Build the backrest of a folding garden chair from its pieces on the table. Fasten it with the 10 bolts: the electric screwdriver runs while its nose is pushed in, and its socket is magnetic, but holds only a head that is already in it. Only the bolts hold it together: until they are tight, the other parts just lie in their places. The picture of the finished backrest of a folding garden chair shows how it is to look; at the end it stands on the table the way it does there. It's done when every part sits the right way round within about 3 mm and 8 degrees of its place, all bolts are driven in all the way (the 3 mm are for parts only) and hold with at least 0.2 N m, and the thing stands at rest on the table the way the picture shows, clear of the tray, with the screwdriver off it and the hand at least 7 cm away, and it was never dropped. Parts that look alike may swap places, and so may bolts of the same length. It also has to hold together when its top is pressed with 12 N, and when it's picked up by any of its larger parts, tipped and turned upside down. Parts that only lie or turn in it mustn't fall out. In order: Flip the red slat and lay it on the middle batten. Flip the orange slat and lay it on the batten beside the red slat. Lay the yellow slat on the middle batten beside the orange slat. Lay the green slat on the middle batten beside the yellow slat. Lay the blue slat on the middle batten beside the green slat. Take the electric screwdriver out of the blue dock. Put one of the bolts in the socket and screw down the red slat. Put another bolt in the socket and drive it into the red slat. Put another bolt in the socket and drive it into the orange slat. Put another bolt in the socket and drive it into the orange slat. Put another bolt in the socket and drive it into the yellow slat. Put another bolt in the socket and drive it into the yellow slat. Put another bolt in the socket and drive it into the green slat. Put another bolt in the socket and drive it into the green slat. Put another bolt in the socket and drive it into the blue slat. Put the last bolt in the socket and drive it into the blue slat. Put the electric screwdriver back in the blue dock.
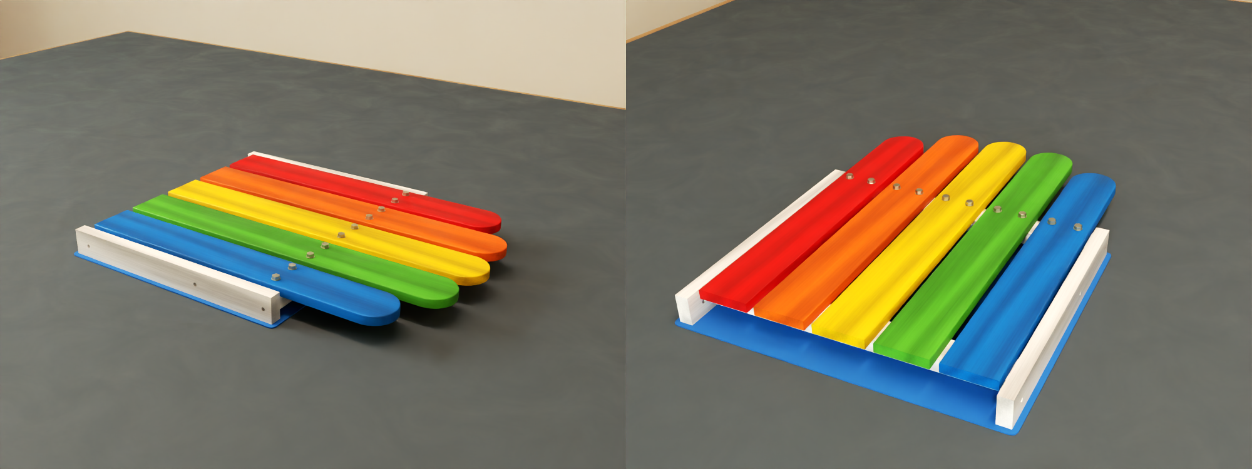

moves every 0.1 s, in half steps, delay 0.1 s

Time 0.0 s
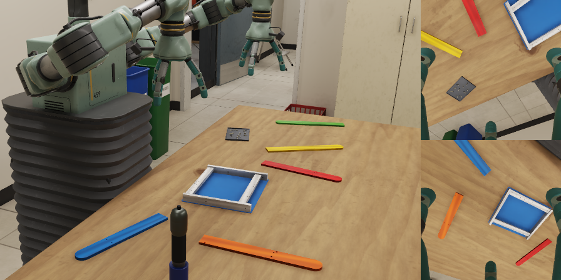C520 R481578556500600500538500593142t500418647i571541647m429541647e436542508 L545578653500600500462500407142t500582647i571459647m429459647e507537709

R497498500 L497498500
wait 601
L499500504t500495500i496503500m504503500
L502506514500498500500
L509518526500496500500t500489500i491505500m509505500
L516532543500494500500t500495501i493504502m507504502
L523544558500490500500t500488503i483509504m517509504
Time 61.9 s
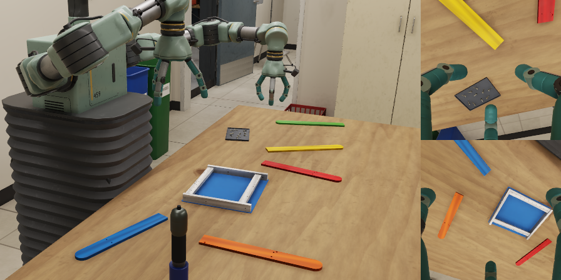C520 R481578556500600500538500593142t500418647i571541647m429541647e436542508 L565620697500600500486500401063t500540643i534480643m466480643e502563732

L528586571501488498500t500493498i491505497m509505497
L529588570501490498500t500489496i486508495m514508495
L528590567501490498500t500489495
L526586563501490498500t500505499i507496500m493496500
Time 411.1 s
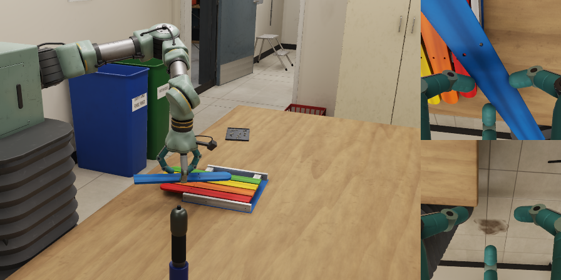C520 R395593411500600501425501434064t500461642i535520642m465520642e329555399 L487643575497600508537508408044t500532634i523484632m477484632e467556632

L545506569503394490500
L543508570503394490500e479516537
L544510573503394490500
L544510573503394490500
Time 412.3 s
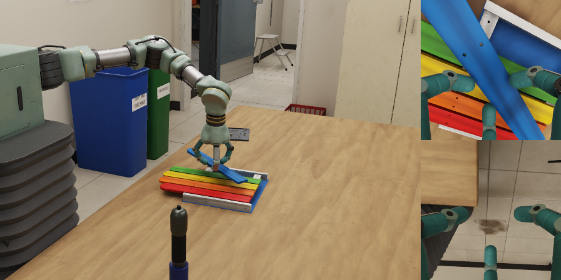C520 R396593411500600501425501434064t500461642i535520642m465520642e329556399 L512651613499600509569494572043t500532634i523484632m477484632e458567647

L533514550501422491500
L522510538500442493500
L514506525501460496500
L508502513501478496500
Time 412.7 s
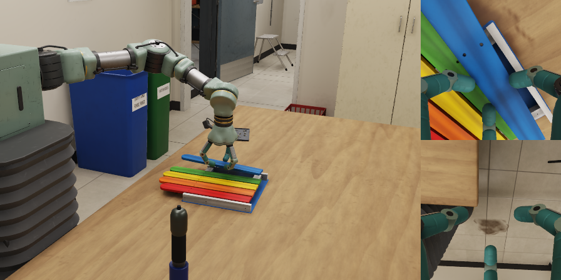C520 R396593411500600501425501434064t500461642i535520642m465520642e329556399 L517654620500600509535491593043t500532634i523484632m477484632e458570647

hold
hold
hold
hold
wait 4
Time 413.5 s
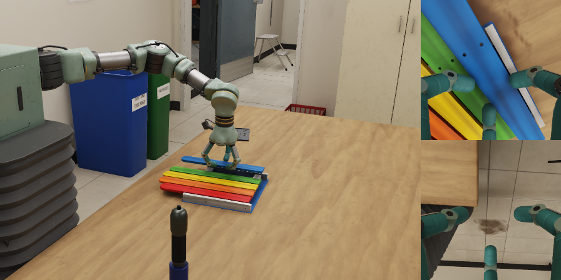C520 R396593411500600501425501434064t500461642i535520642m465520642e329556399 L517654621501600510531490595043t500532634i523484632m477484632e458570647

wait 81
L497498500499500502500
L497502500496500502500
L499508502490500503500
L502514501488500504500
L500518503485500504500
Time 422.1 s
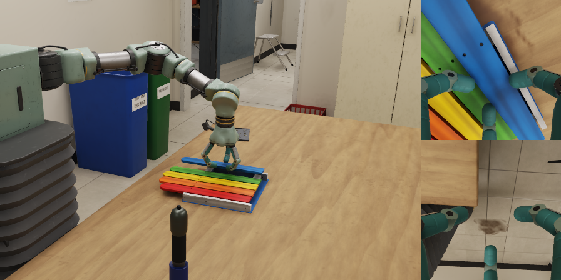C520 R396593411500600501425501434064t500461642i535520642m465520642e329556399 L517656621499600505531495595043t500532634i523484632m477484632e458572647

L500516503488500504500
L499508502492500501500
hold
L497498500
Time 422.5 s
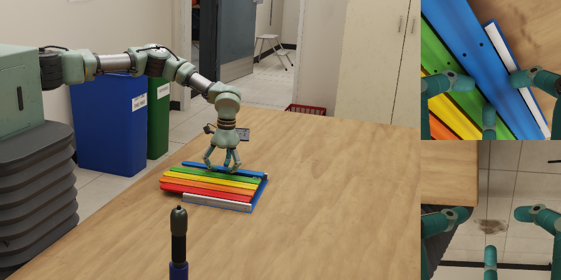C520 R396593411500600501425501434064t500461642i535520642m465520642e329556399 L518658621497600499531501595043t500532634i523484632m477484632e458573647

L497498500
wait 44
L497498500499500502500
L497500500
L498502499497500500500
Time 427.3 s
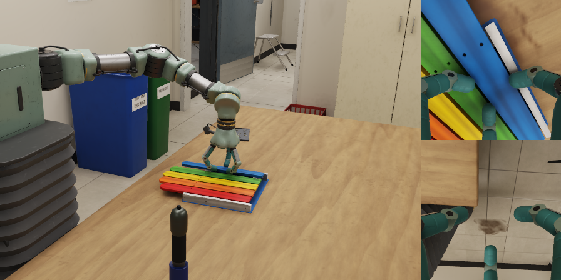C520 R396593411500600501425501434064t500461642i535520642m465520642e329556399 L518658621497600499531502595043t500532634i523484632m477484632e458574647

L498502499497500500500
L498502499497500500500
hold
hold
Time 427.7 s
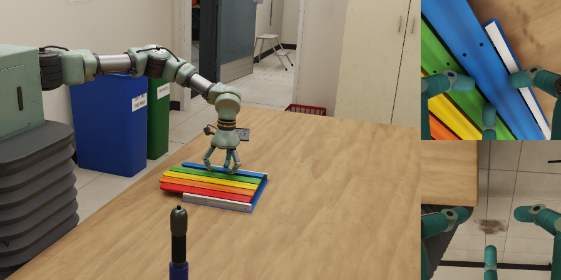C520 R396593411500600501425501434064t500461642i535520642m465520642e329556399 L518659621496600498531503595043t500533634i523484632m477484632e458574646

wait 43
L499498502
hold
hold
Lt500495498m501504499
Lt500496498i500503499m500503499
Lt500498500i503501501m497501501
Lt500500499i505499503m494500503
Lt500501501i506499503m493499503
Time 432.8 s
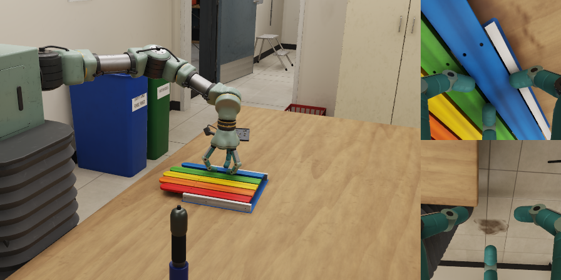C520 R396593411500600501425501434064t500461642i535520642m465520642e329556399 L518659621496600498531504595044t500533634i524484632m476484632e458574646

Li505499502m494499503
Li504499501m494499502
L497500500m495499503
Lt500500501i503499502m494498504
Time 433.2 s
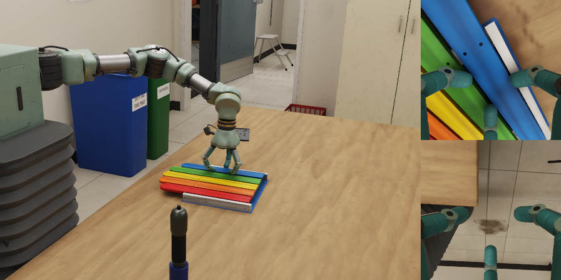C520 R395593411500600501425501434064t500461642i535520642m465520642e329556399 L518659621496600497531504595051t500534634i530483635m472484634e458574647

L497498500t500502502i504498504m492497506
L497498500t500501501i503499503m493497505
L497496500t500504504i505498506m489495507
L497494500t500502503i503499503m491496505
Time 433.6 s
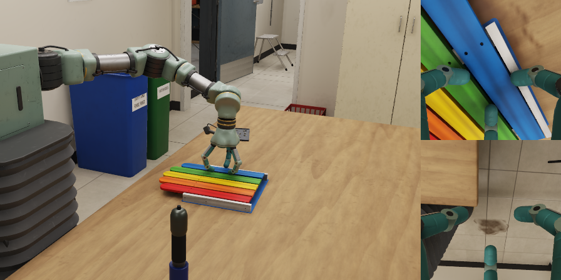C520 R395593411500600501425501434064t500461642i535520642m465520642e330556399 L518658621497600497531504595056t500535637i533482638m470483637e458574647

L497488500t500505505i506497506m487494508
L497484500m489494507
L499478502i500499502m490494506
L499476502i497501499m495497503
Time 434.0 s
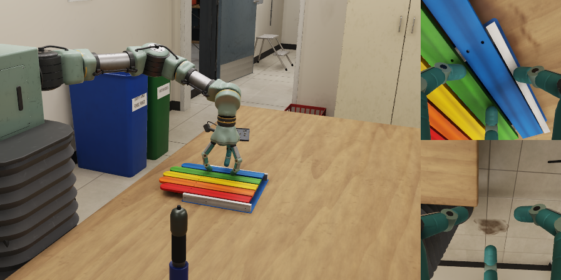C520 R396593411500600501425501434064t500461642i535520642m465520642e330556399 L518655621497600497531504595072t500540642i538479644m458477645e458573647

L499480502m504501498
L497486500m508504496
Lm508504496
L498496499
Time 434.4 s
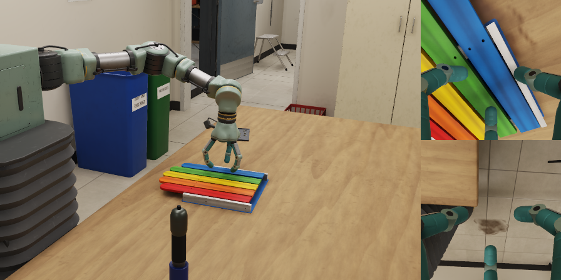C520 R395593411500600501425501434064t500461642i535520642m465520642e329556399 L518653621496600497531504595066t500540642i535480642m463479643e457572648

hold
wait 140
Lt500499500i499500499m501500499
L507498497t500499499
L517500493498500499500
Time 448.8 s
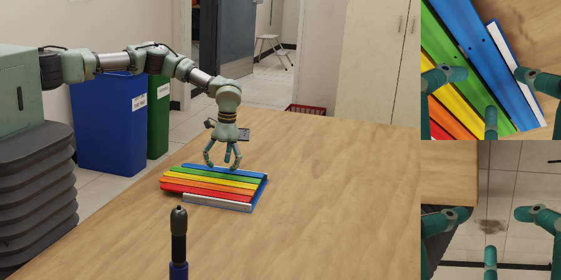C520 R396593411500600501425501434064t500461642i535520642m465520642e329556399 L518653621496600498531504595063t500540641i534480642m466480641e458572647

L536502487t500498499i498502499m503502499
L557504482497500498500t500496499i495503499m505503499
L569504475
L575508475t500497499
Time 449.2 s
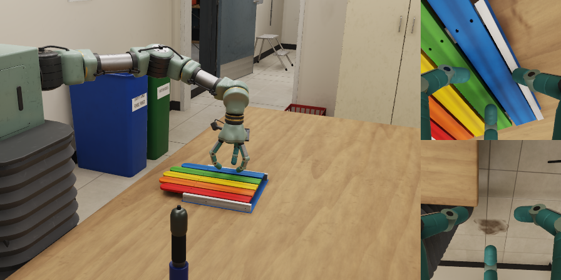C520 R396593411500600501425501434064t500461642i535520642m465520642e329556399 L527654618497600496531505595055t500536640i531482641m470483640e464574639

L565510478500500497500i498501499m502501499
L553510481
L531510488
L513508495500500497500t500499499i499500499m501501499
